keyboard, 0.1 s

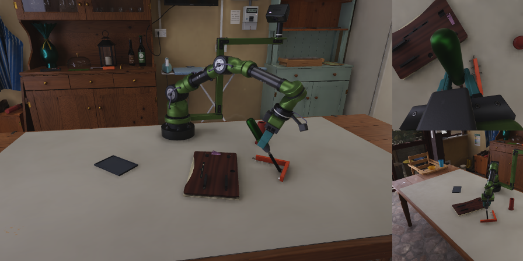R 250 397 901, -36 92 18, 47 1 88, 32. Camera 507, 0 36 93, 100 0 0

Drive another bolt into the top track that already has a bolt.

> a1 s1 x10
